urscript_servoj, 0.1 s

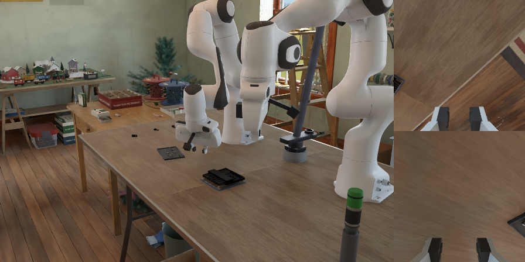R joints -20 14 45 152 -24 32 -163, 384 -182 69, -16 -13 -98, 51 -86 3, 38. L joints -54 -12 49 129 10 59 -59, 558 391 321, 0 0 -100, 74 67 1, 22. Camera 1202 1146 635, -50 -82 -30, -85 52 -2
servoj([-0.3516, 0.2460, 0.7818, 2.6607, -0.4272, 0.5502, -2.8444]) # right
rq_move(133) # right
servoj([-0.9417, -0.2016, 0.8483, 2.2492, 0.1753, 1.0311, -1.0307]) # left
rq_move(184) # left

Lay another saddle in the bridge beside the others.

servoj([-0.3696, 0.2115, 0.6968, 2.6640, -0.4090, 0.6102, -2.6771]) # right
servoj([-0.9417, -0.2018, 0.8486, 2.2490, 0.1744, 1.0312, -1.0301]) # left
